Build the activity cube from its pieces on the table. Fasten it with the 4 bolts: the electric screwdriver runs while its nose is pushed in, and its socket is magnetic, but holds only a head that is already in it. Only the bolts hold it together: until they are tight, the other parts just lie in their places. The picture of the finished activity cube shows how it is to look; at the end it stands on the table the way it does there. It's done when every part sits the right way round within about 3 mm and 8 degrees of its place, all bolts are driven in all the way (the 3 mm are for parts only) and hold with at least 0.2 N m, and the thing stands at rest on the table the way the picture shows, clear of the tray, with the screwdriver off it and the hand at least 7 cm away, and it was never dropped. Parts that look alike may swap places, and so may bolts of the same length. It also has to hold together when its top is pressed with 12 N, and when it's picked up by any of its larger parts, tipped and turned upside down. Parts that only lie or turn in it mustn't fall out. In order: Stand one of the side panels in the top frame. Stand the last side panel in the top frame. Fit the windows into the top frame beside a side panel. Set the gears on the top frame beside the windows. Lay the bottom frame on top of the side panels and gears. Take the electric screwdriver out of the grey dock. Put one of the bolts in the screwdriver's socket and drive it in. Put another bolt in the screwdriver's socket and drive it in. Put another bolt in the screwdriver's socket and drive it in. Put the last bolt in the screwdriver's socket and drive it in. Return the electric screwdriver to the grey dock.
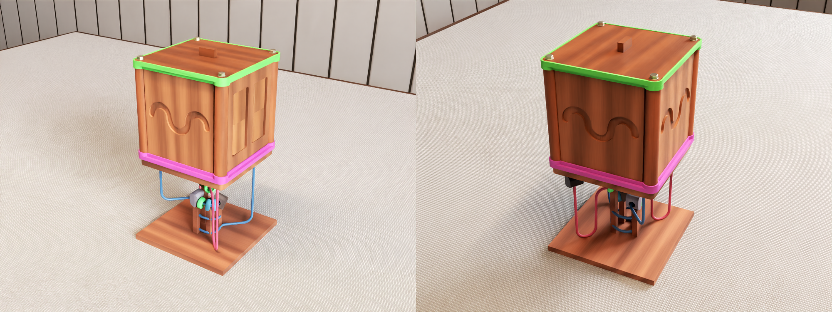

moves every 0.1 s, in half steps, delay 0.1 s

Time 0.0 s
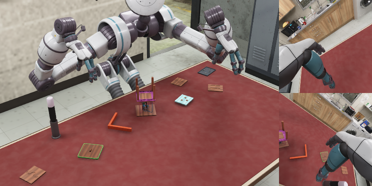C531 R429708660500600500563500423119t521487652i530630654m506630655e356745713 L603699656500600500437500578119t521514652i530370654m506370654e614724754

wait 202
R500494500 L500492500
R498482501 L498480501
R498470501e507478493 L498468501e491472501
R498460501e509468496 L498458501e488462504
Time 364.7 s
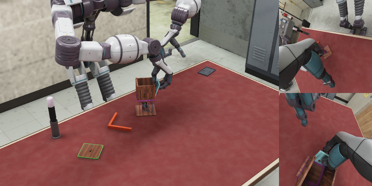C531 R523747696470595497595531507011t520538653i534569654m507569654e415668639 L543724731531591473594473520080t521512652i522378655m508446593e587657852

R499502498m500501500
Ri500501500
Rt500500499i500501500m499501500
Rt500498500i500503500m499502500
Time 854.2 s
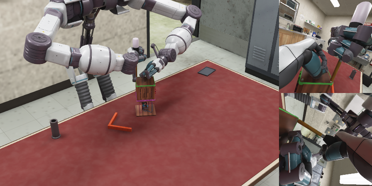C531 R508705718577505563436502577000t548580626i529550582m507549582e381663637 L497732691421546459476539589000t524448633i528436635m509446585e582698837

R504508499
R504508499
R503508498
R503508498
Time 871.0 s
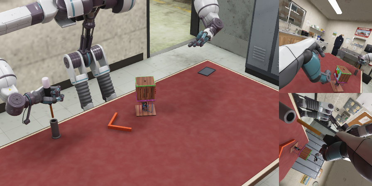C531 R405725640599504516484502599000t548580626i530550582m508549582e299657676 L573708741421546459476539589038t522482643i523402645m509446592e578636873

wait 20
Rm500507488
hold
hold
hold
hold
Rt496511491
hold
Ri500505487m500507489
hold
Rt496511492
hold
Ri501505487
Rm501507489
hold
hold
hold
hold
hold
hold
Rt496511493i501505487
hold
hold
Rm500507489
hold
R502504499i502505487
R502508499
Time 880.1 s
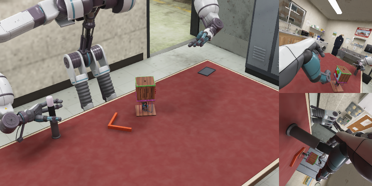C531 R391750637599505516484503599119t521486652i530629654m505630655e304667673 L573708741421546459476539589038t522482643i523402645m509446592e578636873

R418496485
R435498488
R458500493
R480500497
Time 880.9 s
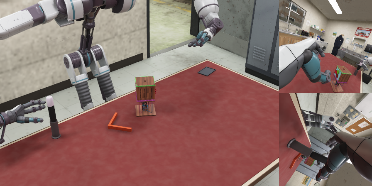C531 R372749633599505516484503599119t521486652i530629654m505630655e302665674 L573708741421546459476539589038t522482643i523402645m509446592e578636873

hold
hold
hold
hold
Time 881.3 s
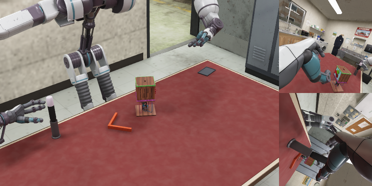C531 R372749633599505516484503599119t521486652i530629654m505630655e302665674 L573708741421546459476539589038t522482643i523402645m509446592e578636873

hold
hold
hold
hold
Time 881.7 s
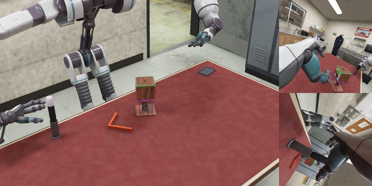C531 R372749633599505516484503599119t521486652i530629654m505630655e302665674 L573708741421546459476539589038t522482643i523402645m509446592e578636873

done
